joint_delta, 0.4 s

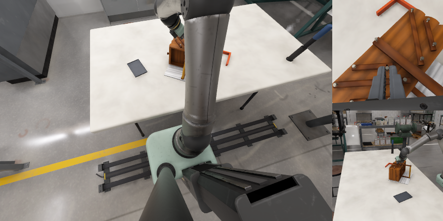R joints 7 26 7 94 -49 65 -76, 585 -163 195, 6 -65 -76, -99 -15 4, 6. Torso joints 395. Base. Camera -11 134 623, 39 -11 -91, -28 -96 0

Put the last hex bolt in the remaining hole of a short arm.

R507505496499497490496494 B500500500
